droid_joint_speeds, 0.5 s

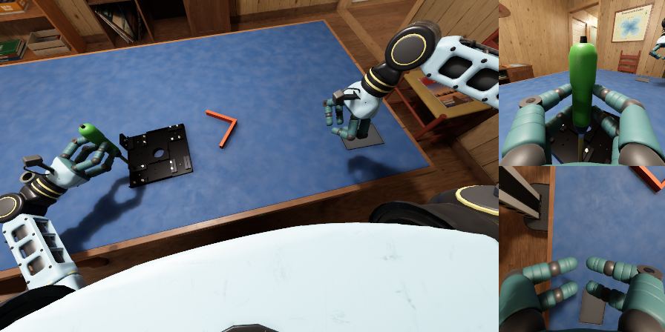R joints 41 88 -43 123 101 -82 28, 367 -303 951, -3 26 -97, 99 11 0, 9, tips 19 -13 109, 19 13 109, -19 13 109, -19 -13 109. L joints -6 16 31 94 106 -80 7, 473 307 926, 63 -78 0, -78 -63 1, 22, tips 19 20 130, 19 -19 130, -19 -19 131, -19 19 131. Torso joints 690. Base. Camera 113 -14 1369, 43 -10 -90, -22 -97 0

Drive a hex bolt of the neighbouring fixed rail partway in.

[0.00, 0.01, 0.00, 0.01, 0.00, 0.01, 0.00, 0.92, 0.000, 0.000, 0.000, 0.000, 0.000, 0.000, 0.000, 0.000, 0.000, 0.000, 0.000, 0.000, -0.30, -0.10, 0.16, 0.33, 0.08, -0.06, 0.06, 0.94, 0.000, 0.000, 0.000, 0.000, 0.000, 0.000, 0.000, 0.001, -0.002, 0.000, 0.000, 0.000, 0.001, 0.000, 0.000, 0.000]
